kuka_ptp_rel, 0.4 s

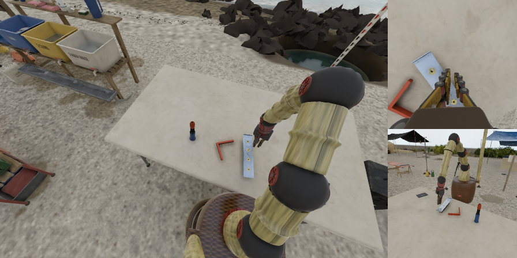R joints 12 34 14 110 -21 23 37, 538 -148 95, 0 -14 -99, -49 -86 13, 10. Torso joints 259. Base. Camera 47 201 977, 52 8 -85, 16 -99 0

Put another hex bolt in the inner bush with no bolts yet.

PTP_REL {A1 7.09, A2 -0.15, A3 -0.48, A4 2.48, A5 0.42, A6 -2.76, A7 -23.19}
